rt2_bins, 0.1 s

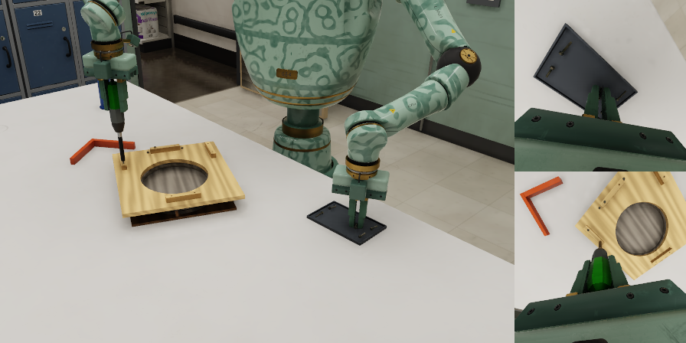R 495 -294 968, -1 0 -100, -15 99 0, 30. L 454 285 775, 0 0 -100, -11 99 0, 8. Base. Camera 1433 482 1402, -81 -36 -46, -40 91 0

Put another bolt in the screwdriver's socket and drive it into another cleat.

0 128 128 128 128 128 128 219 128 128 128 128 128 128 254 128 128 128
